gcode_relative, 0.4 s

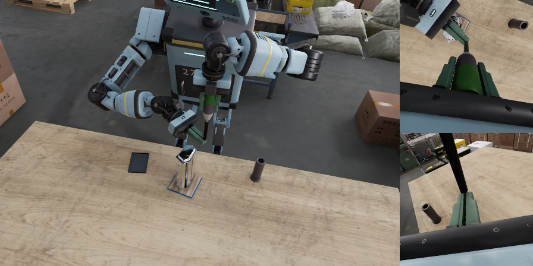R 464 58 259, 48 84 -25, 87 -50 0, 2. L 468 67 417, 0 0 -100, -6 100 0, 36. Base. Camera 1243 134 1007, -73 -8 -67, -18 98 8

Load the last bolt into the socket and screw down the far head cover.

T1 G91 G1 X0.0 Y0.0 Z0.0 A0.0 B0.0 C0.0 S0.0
T2 G91 G1 X0.8 Y-1.3 Z-0.1 A0.2 B0.2 C-15.9 S26.7
